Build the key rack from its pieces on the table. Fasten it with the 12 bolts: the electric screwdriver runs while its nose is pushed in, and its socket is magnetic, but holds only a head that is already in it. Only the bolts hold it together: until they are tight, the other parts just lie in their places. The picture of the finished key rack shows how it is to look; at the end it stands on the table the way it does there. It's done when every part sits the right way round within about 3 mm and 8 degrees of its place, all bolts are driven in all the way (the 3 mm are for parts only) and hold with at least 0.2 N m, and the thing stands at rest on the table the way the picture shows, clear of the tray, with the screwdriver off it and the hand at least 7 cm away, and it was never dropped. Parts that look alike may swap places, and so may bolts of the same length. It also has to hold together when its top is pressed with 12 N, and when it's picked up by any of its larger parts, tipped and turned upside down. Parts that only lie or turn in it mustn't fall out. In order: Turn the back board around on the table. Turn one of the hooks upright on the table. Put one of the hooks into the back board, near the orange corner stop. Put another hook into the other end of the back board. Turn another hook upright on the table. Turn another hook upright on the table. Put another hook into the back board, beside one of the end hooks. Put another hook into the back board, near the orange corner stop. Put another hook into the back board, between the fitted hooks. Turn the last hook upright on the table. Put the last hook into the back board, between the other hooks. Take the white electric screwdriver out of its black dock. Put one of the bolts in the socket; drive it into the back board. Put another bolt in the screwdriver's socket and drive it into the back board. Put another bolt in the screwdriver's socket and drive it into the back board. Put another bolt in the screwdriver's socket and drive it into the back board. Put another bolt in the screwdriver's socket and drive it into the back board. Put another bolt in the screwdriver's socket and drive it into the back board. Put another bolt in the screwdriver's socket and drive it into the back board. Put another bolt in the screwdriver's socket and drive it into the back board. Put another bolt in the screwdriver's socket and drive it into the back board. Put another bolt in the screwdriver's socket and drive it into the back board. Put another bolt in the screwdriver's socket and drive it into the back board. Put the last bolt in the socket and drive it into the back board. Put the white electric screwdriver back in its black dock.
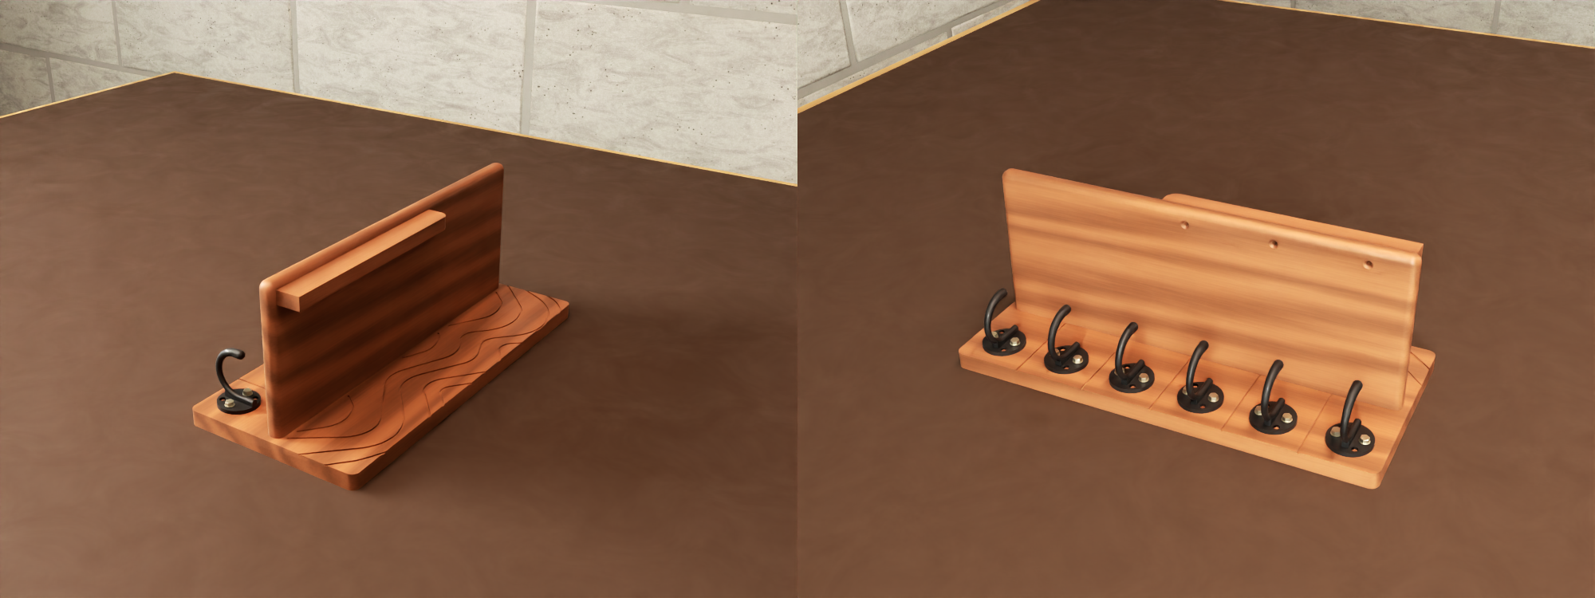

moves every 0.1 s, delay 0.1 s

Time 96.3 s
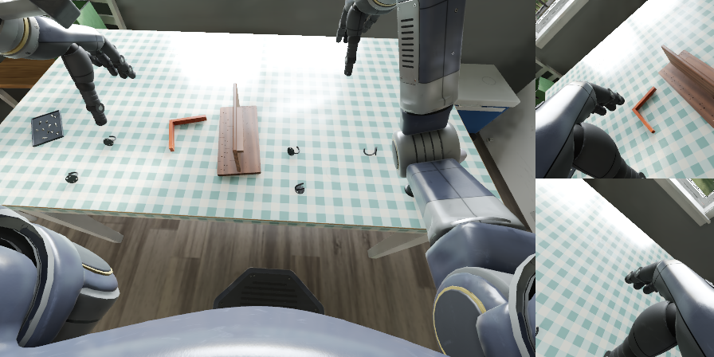C560 R542569368500600500506500600096t515488623i521606624m504606625r487607622l472604602e571582312 L434565332500600500493500400096t515512623i521394624m504394625r487393622l472396602e384571285 E503560

R501499499 L501499499
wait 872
E502499
E515490
E535478
E548470
E542474
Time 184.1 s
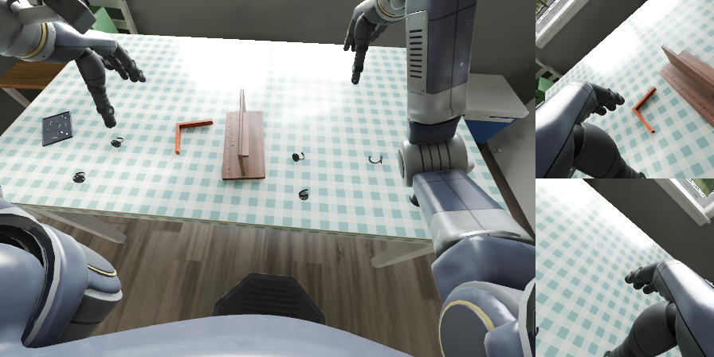C558 R549570365500600500511500599096t515488623i521606624m504606625r487607622l472604602e575582307 L439566335500600500488500401096t515512623i521394624m504394625r487393622l472396602e386571291 E507558

hold
hold
hold
hold
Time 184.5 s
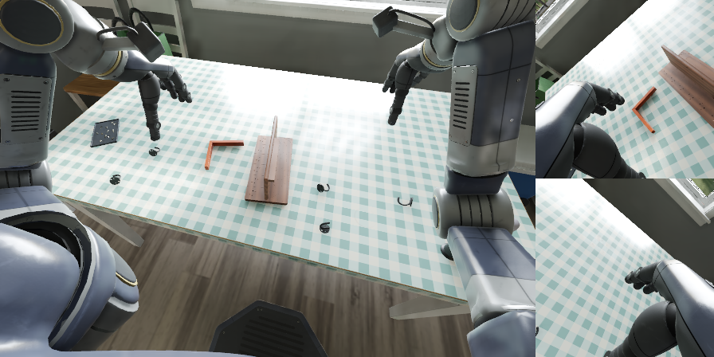C553 R567571355500600500525500597096t515488623i521606624m504606625r487607622l472604602e585584294 L454567341500600500474500403096t515512623i521394624m504394625r487393622l472396602e396573305 E515553

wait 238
E498500
E483500
E460500
E442500
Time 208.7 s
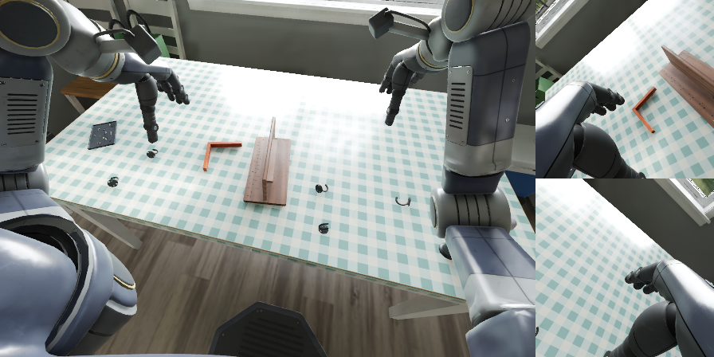C553 R565571356500600500524500597096t515488623i521606624m504606625r487607622l472604602e584584295 L453567340500600500475500403096t515512623i521394624m504394625r487393622l472396602e395573303 E514553

E444500
hold
hold
hold
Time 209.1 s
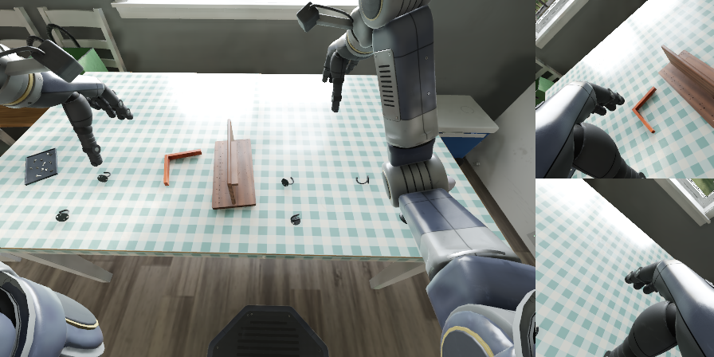C553 R536571368500600500501500600096t515488623i521606624m504606625r487607622l472604602e568584313 L430567327500600500498500400096t515512623i521394624m504394625r487393622l472396602e381573277 E501553

hold
hold
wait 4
B504504500
B512513500
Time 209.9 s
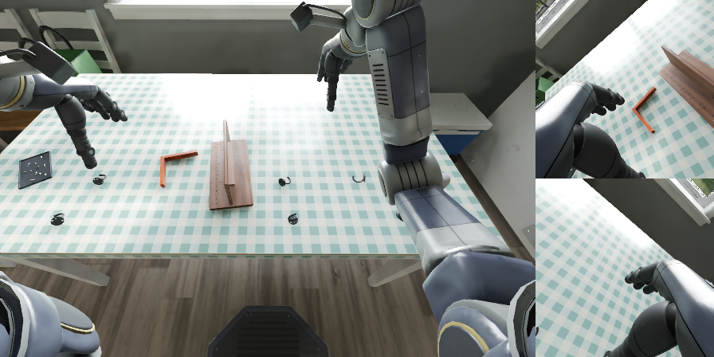C553 R534571368500600500500500600096t515488623i521606624m504606625r487607622l472604602e567584314 L429567326500600500499500400096t515512623i521394624m504394625r487393622l472396602e381573276 E500553

B521525500
B529534500
R494501502 B535540500
B538542500
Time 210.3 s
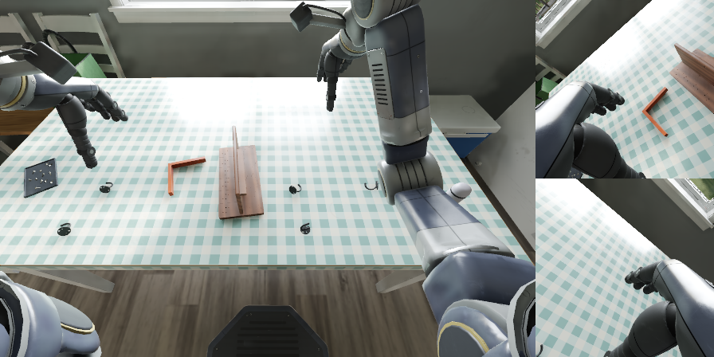C553 R534571369500600500500500600096t515488623i521606624m504606625r487607622l472604602e568584312 L428567326500600500499500400096t515512623i521394624m504394625r487393622l472396602e382573275 E500553

B536541500
B530535500
B522526500
B513514500
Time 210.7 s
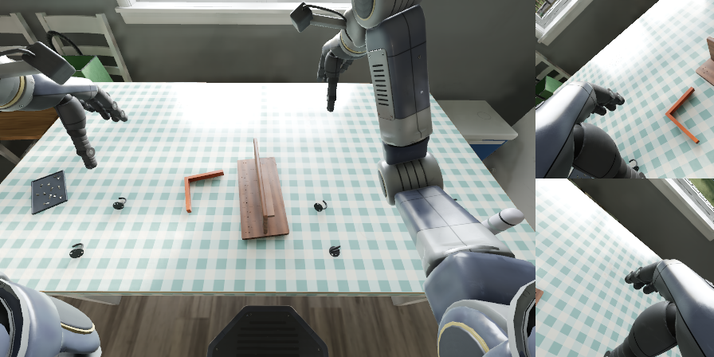C553 R534571368501600499500501600096t515488623i521606624m504606625r487607622l472604602e568584312 L429568325501600499499499400096t515512623i521394624m504394625r487393622l472396602e382573275 E500553

hold
hold
hold
hold
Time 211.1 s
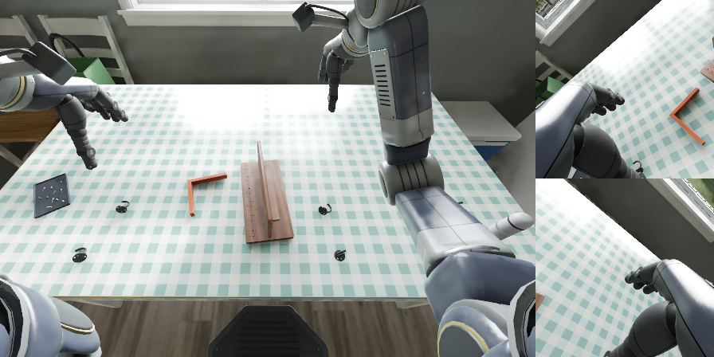C553 R535571368500600500500500600096t515488623i521606624m504606625r487607622l472604602e567584314 L429567325500600500499500400096t515512623i521394624m504394625r487393622l472396602e380572277 E500553

hold
hold
hold
hold
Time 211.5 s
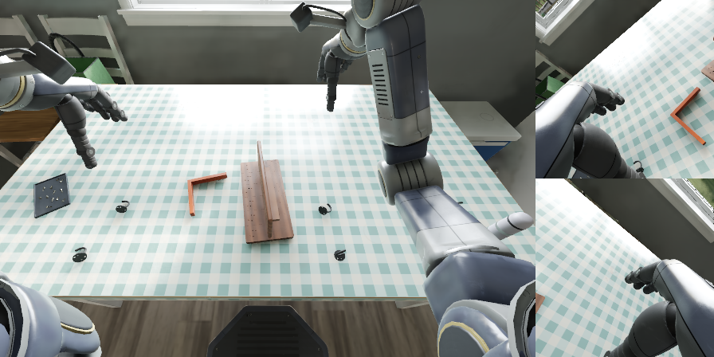C553 R534571368501600500500500600096t515488623i521606624m504606625r487607622l472604602e567584313 L429568326500600500499500400096t515512623i521394624m504394625r487393622l472396602e381573276 E500553

hold
hold
hold
hold
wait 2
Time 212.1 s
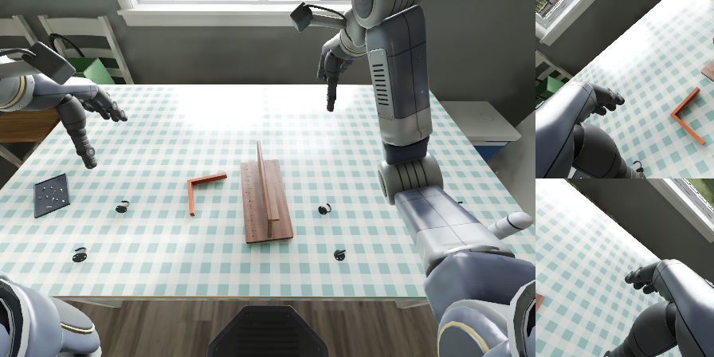C553 R534571368500600500500500600096t515488623i521606624m504606625r487607622l472604602e567584314 L429567326500600500499500400096t515512623i521394624m504394625r487393622l472396602e381573276 E500553

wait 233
R502500498 L502500499t500495501i500504501m500505500r500505500l500503502
R508503496 L507503501t500489501i500512501m500512500r500512500l500509505e498496498
R516508493e515508493 L515508503500502500500t500488501i500514501m500512500r500512500e496491495
R527515487500501500500e526514487 L527515506500506500500t500487500i500511500m500512500r500512500l501509504e495486495
R535520482500502500500e530520481 L538520509500510500500t500488500i500510500m500512500r500512500l501510503e496482498
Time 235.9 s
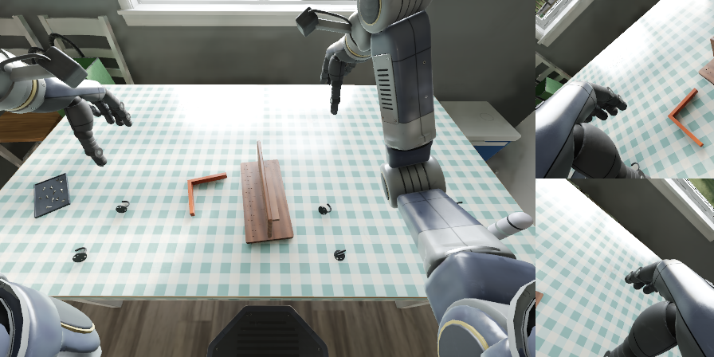C553 R536572367500600500500500600096t515488623i521606624m504606625r487607622l472604602e570586312 L431569326500600500499500400086t515504624i521404626m504402625r488402622l472402606e380571275 E500553

R539524480500502500500 L542521512501514500500t500495500i500502500m500502500r500507500l500506502e499482504
R539527479500503500500e523529473 L542521514501517500500t501484500i500509500m500505500r500505500l500505501
R539527478499504500500 L542523514500520499500t501473496i500515499m500508499r500502500
R539524477500504500500 L543523514500523499500t502469494i500518498m500511499
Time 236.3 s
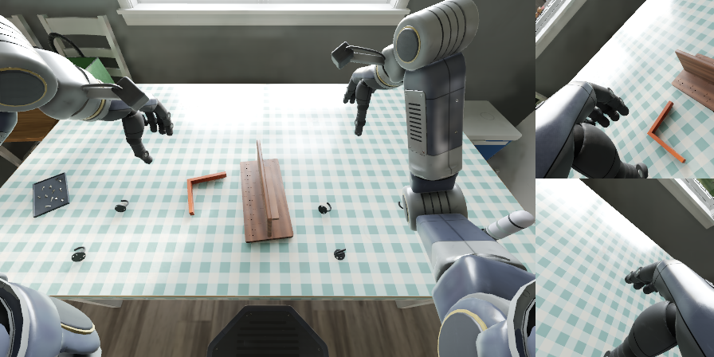C553 R553583359501600500504500600096t515488623i521606624m504606625r487607622l472604602e581596303 L448578332499600499478499402061t515489625i521415626m504413625r488415622l472412609e380564278 E500553

R541524478500504500500 L544523515501526499500t499511500i500495500m500500501
R542523480500504500500 L544521516501527500500m500496501
R542524480499505500500 L542522514501528500500
R541524479499505500500 L541523512501530499500i500497500
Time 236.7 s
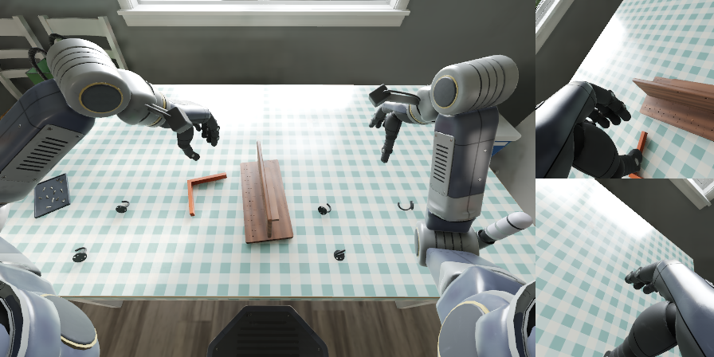C553 R571594350500600500510500599096t515488623i521606624m504606625r487607622l472604602e588608288 L467589339500600499444499417048t515482624i521420626m504418626r488416622l473414610e388572289 E500553

R541524478500504500500 L541524512501531499500
R541524479500503500500 L541526512501531499500
R540523480500502500500 L538528511501531500500
R536521482500502499500 L535531509500529500500
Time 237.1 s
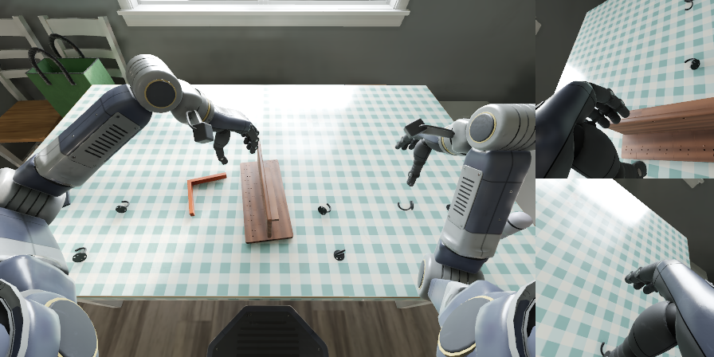C553 R586604342500600500516500599096t515488623i521606624m504606625r487607622l472604602e588618273 L483598344500600500416500446058t515490624i521417626m504417626r488416622l473414610e400579299 E500553

R527515485 L530535507500524499500
R517509490 L523538504501518499500e522515508
R507504494 L512537501501510499500
R501500498500500500500 L502533499
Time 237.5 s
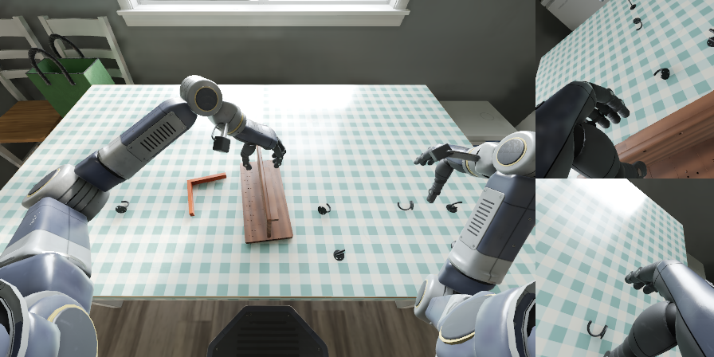C553 R601612335500600500518500598096t515488623i521606624m504606625r487607622l472604602e586622264 L498615348500600499401500485058t515490624i521417626m504417626r488416622l473414610e411585305 E500553

R499499499 L498524499
R499499499 L498515500
L499507500
hold
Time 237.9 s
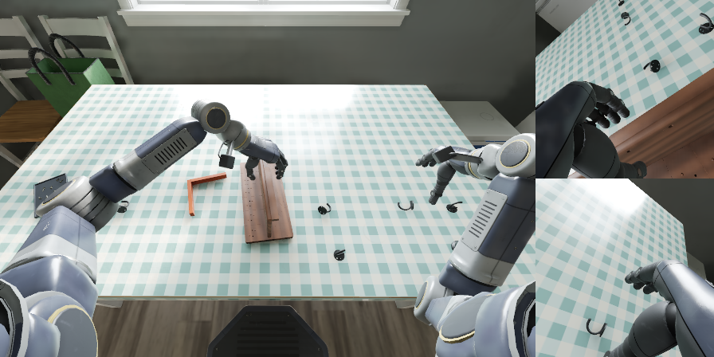C553 R601612334500600500518500598096t515488623i521606624m504606625r487607622l472604602e586622264 L499626348501600500401500488058t515490624i521417626m504417626r488416622l473414610e413591303 E500553

hold
hold
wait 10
Lt500494501i500505500m500505500r500505500l500504500
hold
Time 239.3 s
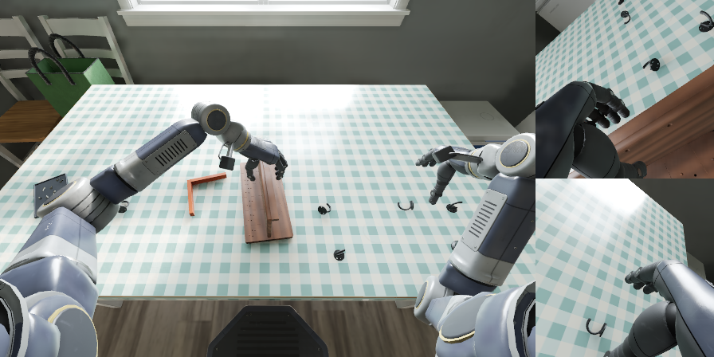C553 R601612335500600500518500598096t515488623i521606624m504606625r487607622l472604602e586622264 L499626348501600500401500488058t515489624i521417626m504417626r488416622l473414610e412592303 E500553

Lt500495500i500505500m500506500r500505500l500503500
Lt500496500i500505500m500506500r500505500l500503500
Lt500496500i500505500m500506500r500505500l500503500
Lt500496500i500505500m500506500r500505500l500503500
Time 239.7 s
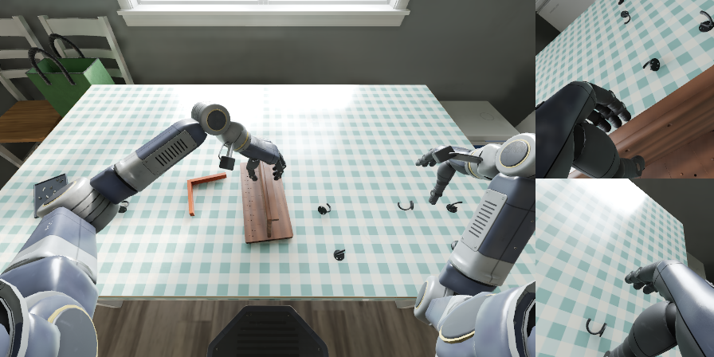C553 R601612335500600500518500598096t515488623i521606624m504606625r487607622l472604602e586622264 L499626348501600500401500488043t515483625i521424626m504425626r488423622l473420610e412592303 E500553

Lt500495500i500506500m500506500r500505500l500503500
Lt500495500i500506500m500506500r500505500l500503500
Lt500495500i500506500m500506500r500505500l500503500
Lt500495500i500501500m500501500r500505500l500503500
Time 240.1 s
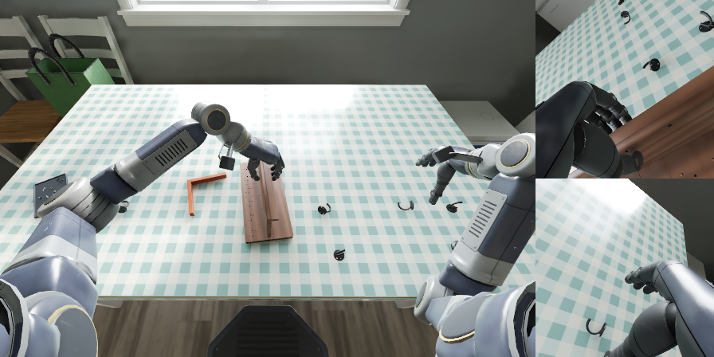C553 R601612335500600500518500598096t515488623i521606624m504606625r487607622l472604602e586622264 L499626348501600500401501488033t515478625i521430626m504430626r488429622l473423610e412592303 E500553

Lt500495500m500500499r500505500l500503500
Lt500494500m500499499r500501500l500504500
Lt500492498i500507499m500505499r500502499l500510500
Lt502481494i500514497m500509498r500504499l500510500
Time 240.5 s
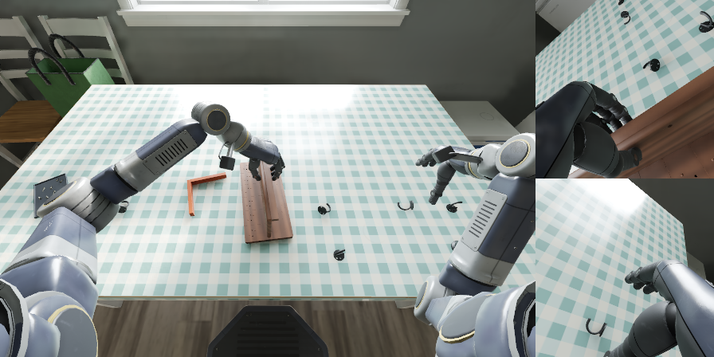C553 R601612335500600500518500598096t515488623i521606624m504606625r487607622l472604602e586622264 L499626348501600500401501488028t515473625i521431626m504430626r487432622l472427610e412592303 E500553

Lt503471488i499519494m500513496r500506498
Lt503469488i499519494
Lt503469488i499519494m501512496l500502500
Lt503469487
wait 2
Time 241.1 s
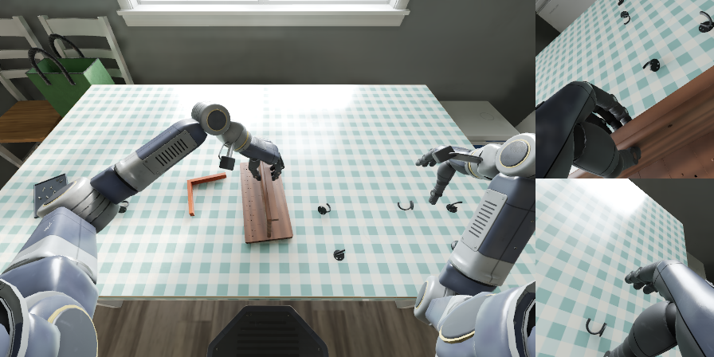C553 R601612334500600500518500598096t515488623i521606624m504606625r487607622l472604602e586622264 L499626348501600500401501488024t515471624i521433626m504432626r487433622l472438610e412592303 E500553

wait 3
L499498499
L499497499
L499495499
L499492498m500512496r501505499
L500491498
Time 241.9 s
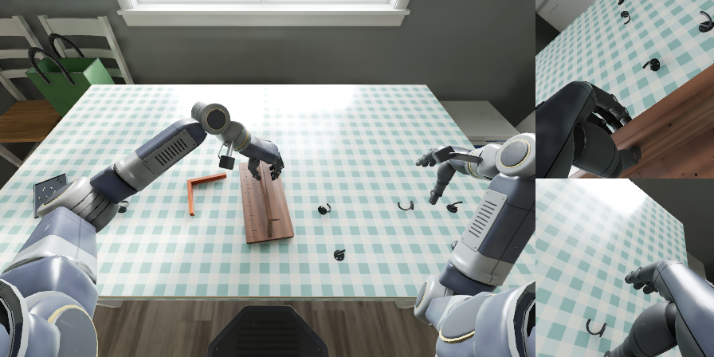C553 R601612334500600500518500598096t515488623i521606624m504606625r487607622l472604602e586622264 L499626348501600500401500488024t516472624i521433626m504433626r487433621l472438610e413592303 E500553

L500490499
L500491499
L500494499500500501500e500494503
Lt501468487
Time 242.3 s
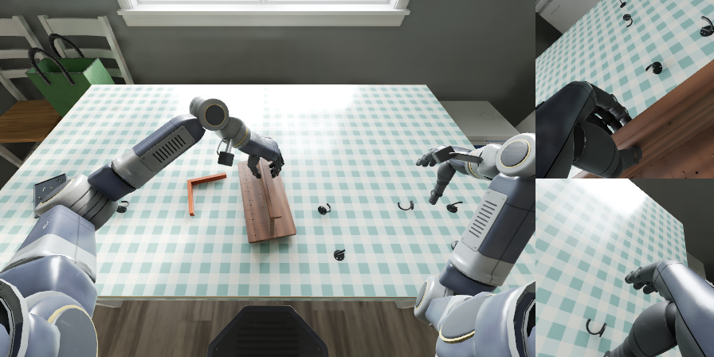C553 R601612334500600500518500598096t515488623i521606624m504606625r487607622l472604602e586622264 L499623348501600500401501488024t517472624i521433626m504433626r488434621l472438610e412590303 E500553

hold
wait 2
Lt500468487
hold
hold
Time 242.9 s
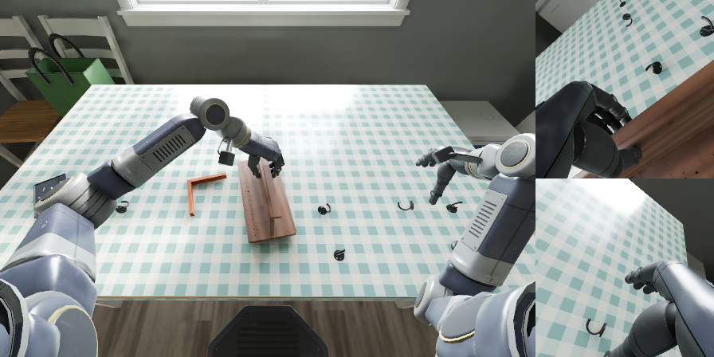C553 R601613334500600500518500598096t515488623i521606624m504606625r487607622l472604602e586622264 L499623348500600500401500488024t516472624i521433626m504433626r488434621l472438610e412590304 E500553

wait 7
Lt500468487
hold
Lr501504499
hold
hold
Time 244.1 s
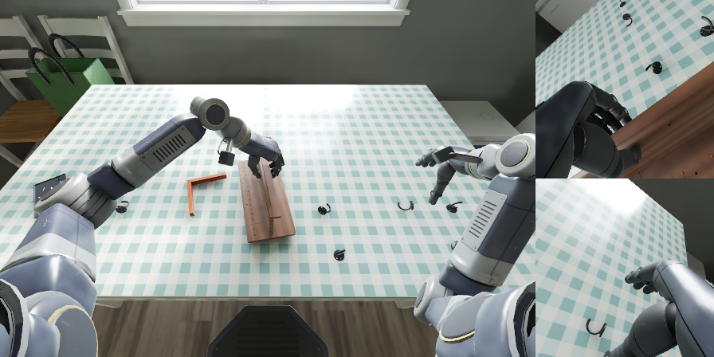C553 R601613334500600500518500598096t515488623i521606624m504606625r487607622l472604602e586622264 L499623348500600500401500488024t516472624i521433626m504433626r488434622l472438610e412590304 E500553

Lt499469487
hold
hold
Lt500468487
L500496498m501510496
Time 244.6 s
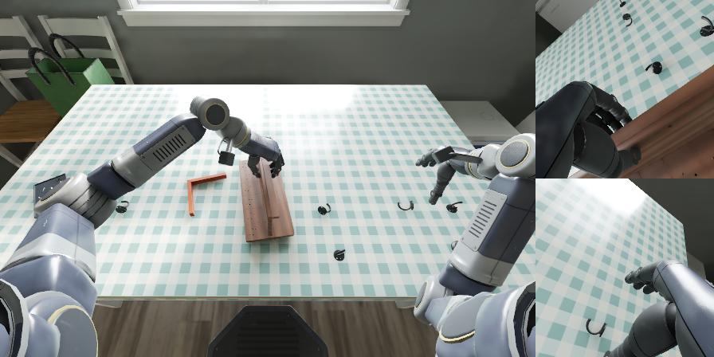C553 R601613334500600500518500598096t515488623i521606624m504606625r487607622l472604602e586622264 L499623348500600500401500488024t515472624i521434626m504433626r488434622l472438610e412590304 E500553

L500492499
L500488499
L500486499500499500500
L499488500500496500500
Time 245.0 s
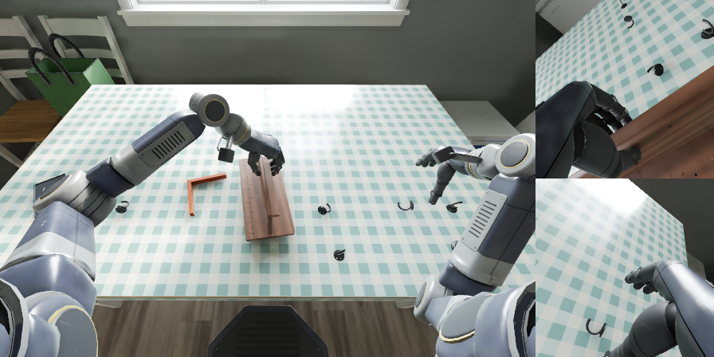C553 R601613334500600500518500598096t515488623i521606624m504606625r487607622l472604602e586622264 L499621348500600500401500488024t515472624i521434626m505433626r488434622l472438610e412589304 E500553

L498492501500489500500
L496496502500482500500t501468487e492498496
L496498503500478500500r500505498
L496498503501476501500
